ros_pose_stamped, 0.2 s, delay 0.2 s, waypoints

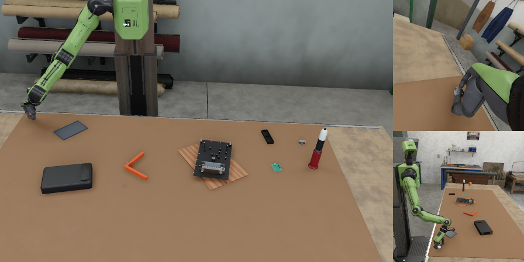R 367 -549 787, 2 -7 -100, -76 -64 4, 12, tips 17 28 107, 17 66 107, 7 45 63, -10 43 56. Base. Camera 2048 157 1953, -79 9 -60, 8 100 4
pose: {position: {x: 0.3669, y: -0.5487, z: 0.7870}, orientation: {x: 0.906, y: -0.421, z: 0.022, w: 0.030}}
gripper: {position: 0.0123}
thumb: {thumb_x: 0.0173, thumb_y: 0.0280, thumb_z: 0.1067}
index: {index_x: 0.0174, index_y: 0.0659, index_z: 0.1074}
middle: {middle_x: 0.0066, middle_y: 0.0447, middle_z: 0.0628}
ring: {ring_x: -0.0098, ring_y: 0.0426, ring_z: 0.0563}
base: {forward: 0.0000, left: 0.0000, turn_left: 0.000}

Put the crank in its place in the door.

pose: {position: {x: 0.3663, y: -0.5481, z: 0.7978}, orientation: {x: 0.906, y: -0.421, z: 0.020, w: 0.033}}
gripper: {position: 0.0000}
thumb: {thumb_x: 0.0183, thumb_y: 0.0390, thumb_z: 0.1018}
index: {index_x: 0.0194, index_y: 0.0559, index_z: 0.1024}
middle: {middle_x: 0.0066, middle_y: 0.0448, middle_z: 0.0627}
ring: {ring_x: -0.0097, ring_y: 0.0418, ring_z: 0.0569}
base: {forward: 0.0000, left: 0.0000, turn_left: -0.001}
